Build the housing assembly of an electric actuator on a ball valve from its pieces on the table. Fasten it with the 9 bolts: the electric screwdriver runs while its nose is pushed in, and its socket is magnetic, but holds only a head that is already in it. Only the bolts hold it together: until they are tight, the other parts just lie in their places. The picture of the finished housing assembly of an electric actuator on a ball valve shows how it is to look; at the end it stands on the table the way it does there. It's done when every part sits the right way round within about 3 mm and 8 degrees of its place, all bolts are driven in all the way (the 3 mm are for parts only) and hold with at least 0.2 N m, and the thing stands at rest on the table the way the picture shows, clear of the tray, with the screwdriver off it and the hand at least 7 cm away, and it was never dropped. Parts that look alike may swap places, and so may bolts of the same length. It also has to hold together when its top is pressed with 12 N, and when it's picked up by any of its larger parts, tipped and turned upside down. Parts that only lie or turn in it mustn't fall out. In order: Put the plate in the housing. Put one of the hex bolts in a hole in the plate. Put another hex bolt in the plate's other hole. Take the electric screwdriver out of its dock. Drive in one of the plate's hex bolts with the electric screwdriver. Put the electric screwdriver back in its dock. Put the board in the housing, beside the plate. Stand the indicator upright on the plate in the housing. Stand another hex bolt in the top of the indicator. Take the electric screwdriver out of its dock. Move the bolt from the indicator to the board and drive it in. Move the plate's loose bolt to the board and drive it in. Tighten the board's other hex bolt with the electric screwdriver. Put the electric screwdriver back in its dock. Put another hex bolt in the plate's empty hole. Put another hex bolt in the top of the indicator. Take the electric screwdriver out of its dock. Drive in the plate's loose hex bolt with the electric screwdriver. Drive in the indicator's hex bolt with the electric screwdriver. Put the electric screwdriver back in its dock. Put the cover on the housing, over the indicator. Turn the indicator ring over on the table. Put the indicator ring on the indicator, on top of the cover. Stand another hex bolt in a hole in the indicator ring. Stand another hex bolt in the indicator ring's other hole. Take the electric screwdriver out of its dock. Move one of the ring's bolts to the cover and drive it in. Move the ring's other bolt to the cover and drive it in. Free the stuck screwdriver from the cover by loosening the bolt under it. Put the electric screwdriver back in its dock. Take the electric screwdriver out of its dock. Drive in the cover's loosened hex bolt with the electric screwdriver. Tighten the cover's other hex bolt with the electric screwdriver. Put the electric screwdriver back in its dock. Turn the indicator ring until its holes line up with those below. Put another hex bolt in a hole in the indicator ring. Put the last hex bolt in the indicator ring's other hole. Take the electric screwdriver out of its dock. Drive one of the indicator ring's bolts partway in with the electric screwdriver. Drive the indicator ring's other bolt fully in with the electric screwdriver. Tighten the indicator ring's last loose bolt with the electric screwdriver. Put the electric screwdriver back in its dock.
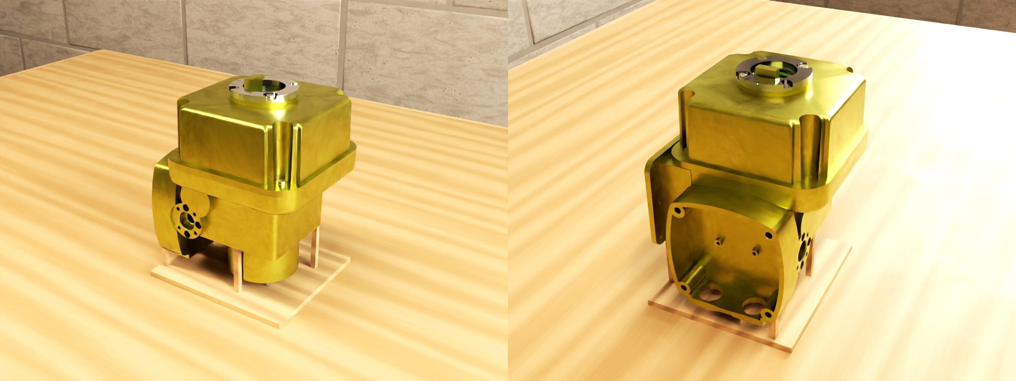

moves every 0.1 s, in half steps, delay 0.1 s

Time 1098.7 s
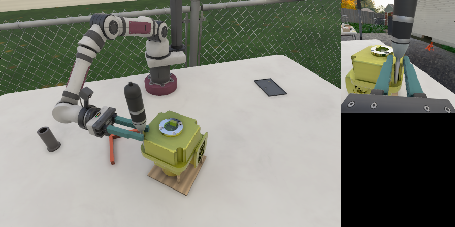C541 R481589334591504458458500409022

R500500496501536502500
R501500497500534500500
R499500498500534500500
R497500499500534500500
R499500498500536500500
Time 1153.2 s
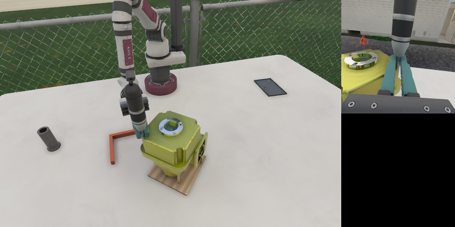C541 R479590333529505404404501471009

hold
hold
R500500500498498501500
R500498500498486501500
R502498499499476503500
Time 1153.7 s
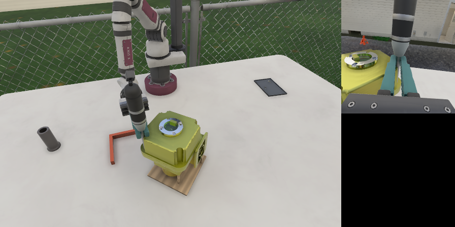C541 R479590333533504406406501467009

R502498499499472503500
R502498499499470503500
R502498499498470501500
R500498500498472501500
R500498500499472503500
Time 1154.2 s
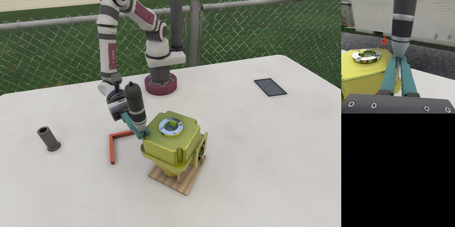C541 R480590333558504418418501442009

R500498500499470503500
R500498500498472501500
R500498500498472501500
R500498500498472501500
R500498500498472501500
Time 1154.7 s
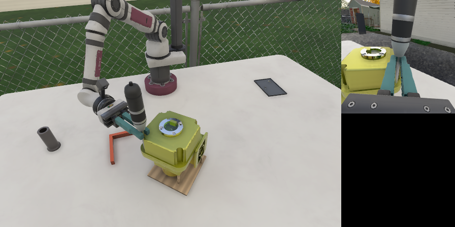C541 R481590334578505438438501422009

R498498501498472501500
R498500501498472501500
R498500501498472501500
R498500501497472499500
R498498501497470499500
